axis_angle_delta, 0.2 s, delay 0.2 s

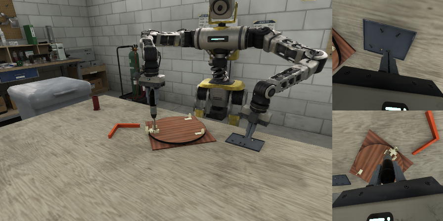R 565 -157 186, 0 -1 -100, 0 -100 1, 31. L 456 256 52, 4 -17 -99, 17 97 -16, 2. Base. Camera 1280 328 481, -80 -47 -37, -49 87 -4

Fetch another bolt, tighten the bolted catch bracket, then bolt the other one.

right position: 0.0 0.0 -0.5; rotation: 0.99 -0.13 0.00 0.3; gripper: 2.1
left position: -1.6 -2.2 0.9; rotation: -0.57 0.08 0.81 29.9; gripper: 0.0
base: 0.0 0.0 0.0
